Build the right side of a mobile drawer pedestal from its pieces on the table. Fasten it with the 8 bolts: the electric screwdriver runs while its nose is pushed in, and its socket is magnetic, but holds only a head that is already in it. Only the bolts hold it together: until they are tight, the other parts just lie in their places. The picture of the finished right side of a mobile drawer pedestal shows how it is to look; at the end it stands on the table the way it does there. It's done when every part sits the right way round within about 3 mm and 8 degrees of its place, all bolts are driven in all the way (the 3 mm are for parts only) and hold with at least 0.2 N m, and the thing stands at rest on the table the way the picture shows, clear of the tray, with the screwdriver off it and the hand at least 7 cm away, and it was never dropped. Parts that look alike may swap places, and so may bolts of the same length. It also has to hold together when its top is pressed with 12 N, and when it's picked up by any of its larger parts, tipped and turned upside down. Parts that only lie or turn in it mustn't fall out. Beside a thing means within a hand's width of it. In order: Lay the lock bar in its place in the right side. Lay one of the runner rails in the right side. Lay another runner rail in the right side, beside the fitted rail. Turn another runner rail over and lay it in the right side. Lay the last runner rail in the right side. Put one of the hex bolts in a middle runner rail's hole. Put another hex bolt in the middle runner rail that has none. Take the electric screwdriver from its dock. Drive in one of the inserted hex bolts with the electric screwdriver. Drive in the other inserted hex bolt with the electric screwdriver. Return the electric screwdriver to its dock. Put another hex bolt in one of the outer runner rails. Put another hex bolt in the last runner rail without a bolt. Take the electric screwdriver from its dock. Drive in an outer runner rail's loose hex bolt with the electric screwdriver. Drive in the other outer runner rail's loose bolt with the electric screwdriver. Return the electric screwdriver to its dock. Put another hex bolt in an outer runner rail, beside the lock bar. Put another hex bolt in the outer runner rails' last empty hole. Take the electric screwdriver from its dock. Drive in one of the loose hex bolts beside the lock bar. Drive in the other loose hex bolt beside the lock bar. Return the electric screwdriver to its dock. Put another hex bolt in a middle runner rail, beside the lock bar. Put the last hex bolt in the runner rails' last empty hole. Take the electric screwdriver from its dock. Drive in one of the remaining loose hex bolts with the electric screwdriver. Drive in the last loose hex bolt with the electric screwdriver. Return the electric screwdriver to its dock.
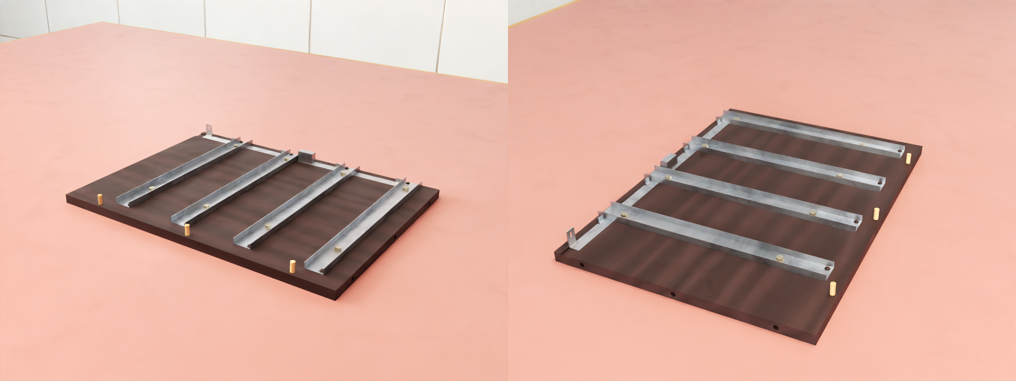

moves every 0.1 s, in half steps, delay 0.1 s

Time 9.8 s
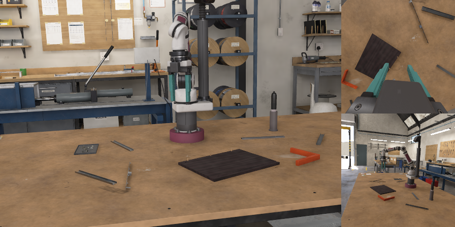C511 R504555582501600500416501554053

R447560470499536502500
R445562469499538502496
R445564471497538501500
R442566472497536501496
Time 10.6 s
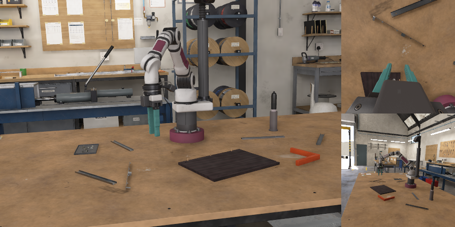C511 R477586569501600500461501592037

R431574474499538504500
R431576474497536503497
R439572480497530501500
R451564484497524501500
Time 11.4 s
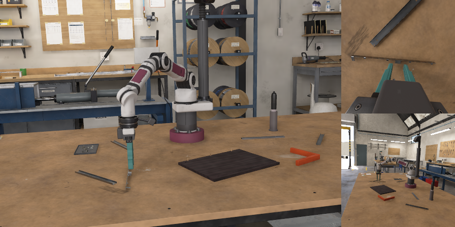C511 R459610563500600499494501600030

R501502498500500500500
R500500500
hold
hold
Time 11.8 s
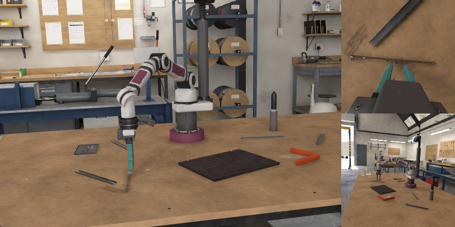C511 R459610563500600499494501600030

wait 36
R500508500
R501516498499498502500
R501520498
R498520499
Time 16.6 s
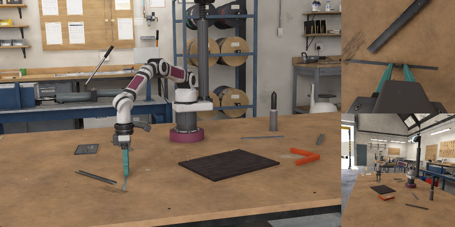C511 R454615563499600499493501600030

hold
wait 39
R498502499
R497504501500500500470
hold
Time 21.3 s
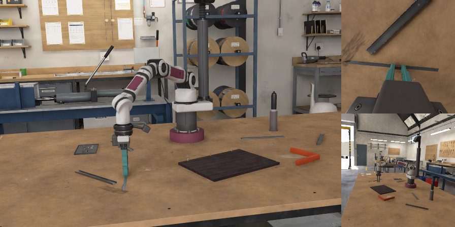C511 R454616563499600499493501600017

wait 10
R500494500
R501482498
R507470498500496500500
R522460499500488500500
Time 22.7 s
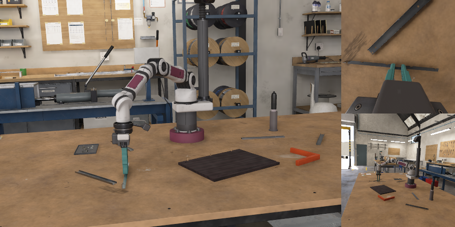C511 R455612563499600499492501600017

R543460499500478500500
R570468496498466499500
R591476495497454497500
R599480498497450497500
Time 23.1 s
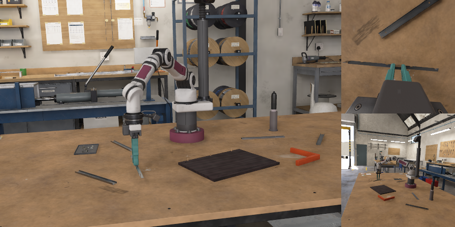C511 R469605562499600496467503594017

R598484500497450497500
R596488499496448499500
R596490499496448499500
R594492501496448499500
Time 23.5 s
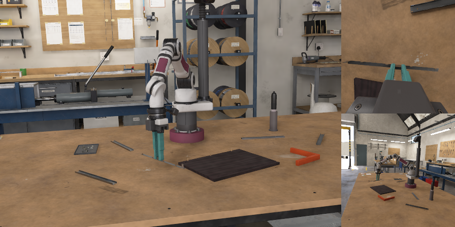C511 R487602561501600494438506578017

R592492500496448499500
R592492500496450500500
R592496498496450500500
R593498496496448500500
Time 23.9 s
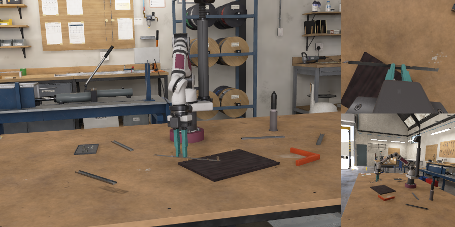C511 R508600561503600491413507548017

R591500495496448500500
R589502497494450500500
R587504496494450500500
R589506497493448502500
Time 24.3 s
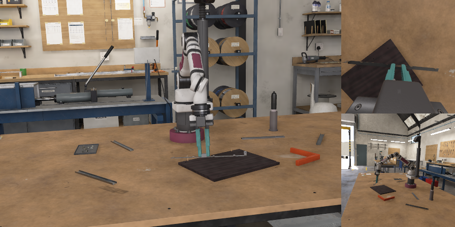C511 R528600560506599489401507511017

R591508497493448502500
R592512498493450502500
R592516500492452504500
R592518500492452504500
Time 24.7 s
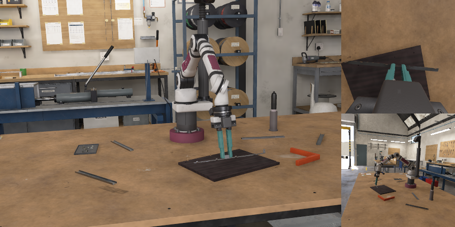C511 R550603560508599486405503469017

R581524500493460502500
R556530499496472500500
R530530498498484499500
R511524500498494499500
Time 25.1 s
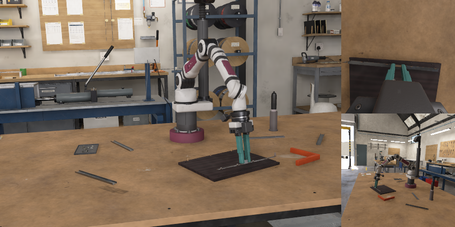C511 R563608561509598485414500448017

R500516500
hold
hold
hold
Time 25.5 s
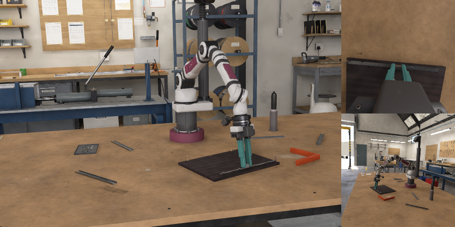C511 R564611560510598484415500447017

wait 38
R500502500504500501500
R499506497509500503500
R499508497507500503500
R500508500
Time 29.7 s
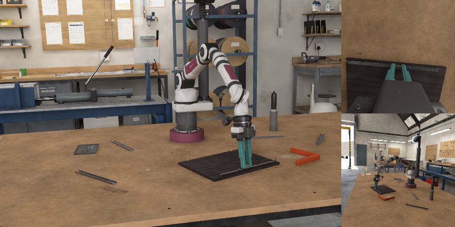C511 R563612560508599489415501448017

R500506500
R500504500
R499504502
hold
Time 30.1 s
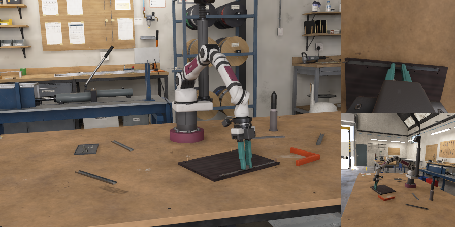C511 R563613560508599489415501448017

R499504504502500501500
R498504506506500502500
R499504504511500506500
R500504500515500510500
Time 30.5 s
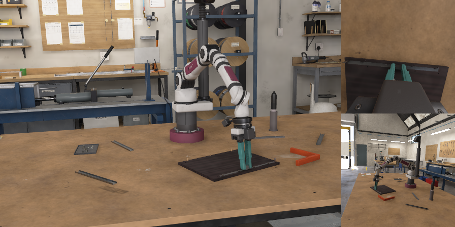C511 R563613561507599491415501448017

R501504498517500511500
R501502498516500508500
R501500498509500505500
hold
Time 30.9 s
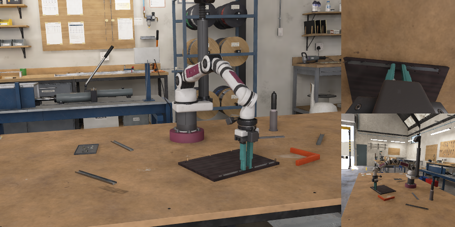C511 R563614561499600504415501448017

hold
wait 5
R500502500500498500515
R500502500500498500510
hold
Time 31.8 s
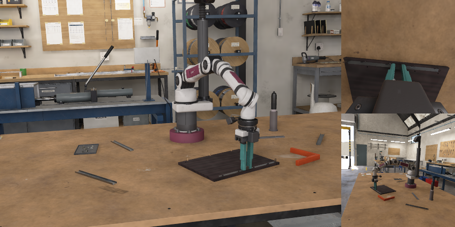C511 R563614561499600504415501447027

R502502501
hold
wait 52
R500498500
R500486500
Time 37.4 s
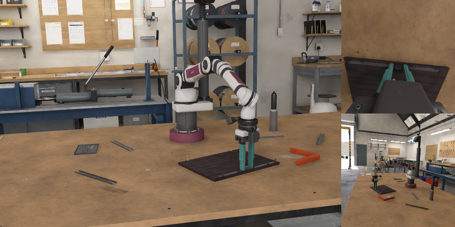C511 R563614561499600504415501447027

R496472500
R480462501
R459462502502500501500
R430472504505500504500
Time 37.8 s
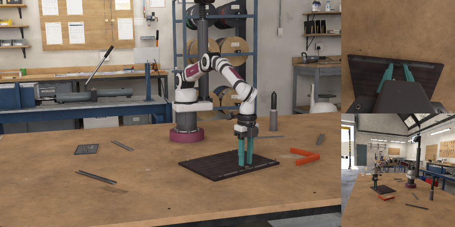C511 R561608561499600504415501447027

R409484509505500504500
R399490514505500504500
R398490517507500505500
R401492521507500505500
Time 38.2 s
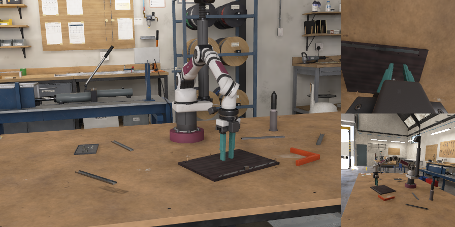C511 R543604563497600506415501447027

R401492525507500505500
R402492528506500507500
R406494529506500507504
R410494535509500505500
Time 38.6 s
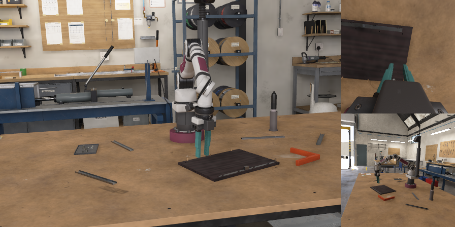C511 R522602567495599510415501447027

R413494538509500505500
R415496539506500507500
R418496542506498507500
R421496545507498505500
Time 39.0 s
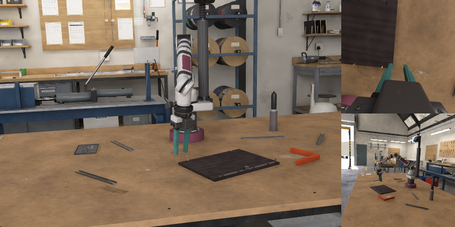C511 R503601575492599514415501447031

R423496546507500505500
R427498548506500507500
R430498551508500507503
R432498551507500505500
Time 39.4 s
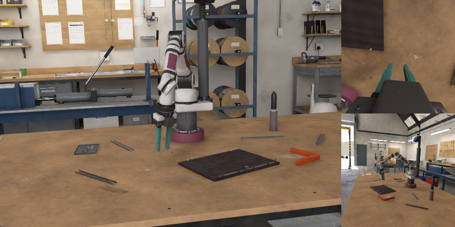C511 R484600586488598519415500447031

R435500555507500505500
R437500555507500505495
R440500557507500505500
R444500558509500505500
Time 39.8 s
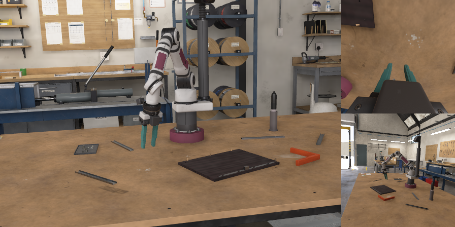C511 R471600596487597522415500447029

R446500559509498505500
R450502560507498505500
R452502561506500507500
R456502561507500505504
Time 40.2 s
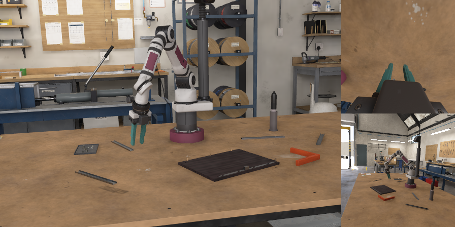C511 R459600609484595526416500446029

R458504561507500505500
R460504562507500505500
R464504563507500505497
R466506562509500505500
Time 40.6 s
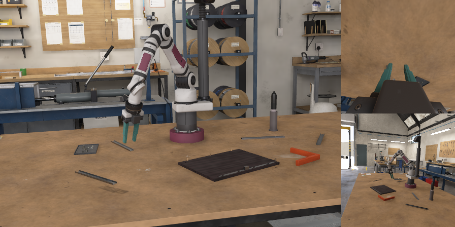C511 R450601622481594530416500446033

R468506563509500505500
R470506564507500505500
R473506562507500505500
R476506564507498505500
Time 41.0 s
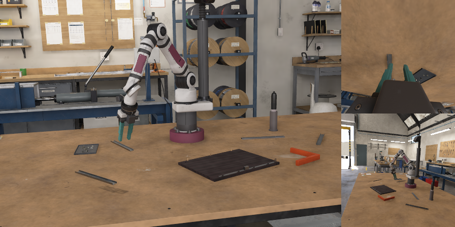C511 R442603638478591534416500446030

R478508564507498505500
R481508563507500505500
R483510562507500505504
R486510561507500505500
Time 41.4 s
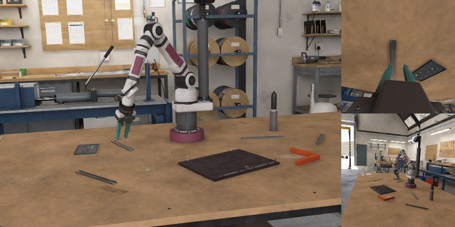C511 R437604651476589538416500446030

R487512557507500505500
R491520541505500504497
R495524526
R498524512
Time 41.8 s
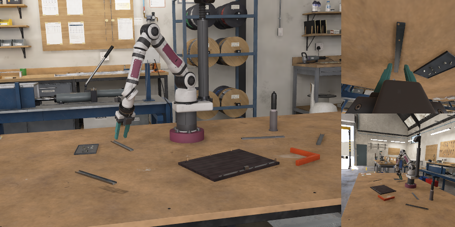C511 R435608662473587541416500445031

R500518504502500501500
R500510500
hold
hold
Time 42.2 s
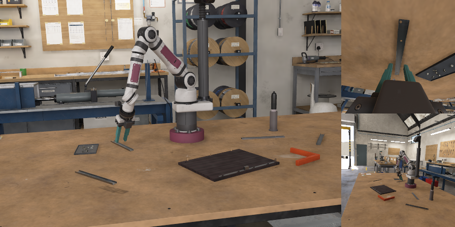C511 R435611663473587541416500446031

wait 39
R500504500
R500510500
R500516500
R501516498
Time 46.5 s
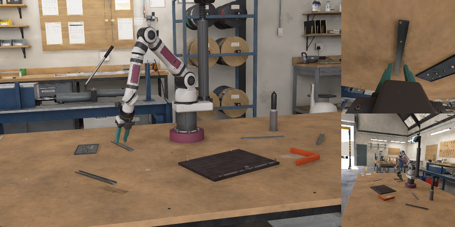C511 R435612663473587541416500445031

R500512500
R500508500500500500469
R500504500
R500502500
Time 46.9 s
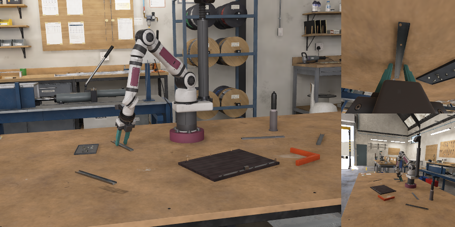C511 R435615663473587541416500446031

hold
hold
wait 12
R500494500
R500484500
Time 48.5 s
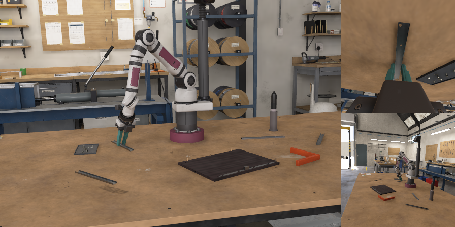C511 R435615663473587541416500445017

R500468500
R501452498499502502500
R500448489495508502500
R500452477490516503500
